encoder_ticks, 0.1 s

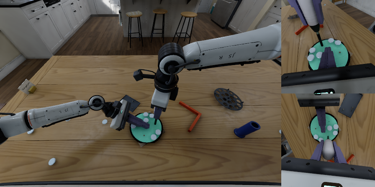R joints 105 26 -108 113 -82 75 13, 382 -75 137, 0 0 -100, 94 -34 0, 33. L joints 52 41 -83 100 -70 41 -68, 365 -28 33, -14 -82 -56, -98 18 -1, 0. Torso joints 339. Base. Head 0 50. Camera 146 0 544, 64 0 -77, 0 -100 0
3241,2344,821,3329,1118,2900,2195,33,2640,2512,1104,3189,1251,2516,1273,0,339,0,0,2048,2048,2617

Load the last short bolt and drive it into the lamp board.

3250,2348,831,3331,1131,2909,2192,0,2641,2511,1100,3188,1246,2516,1277,5,339,0,0,2048,2047,2617
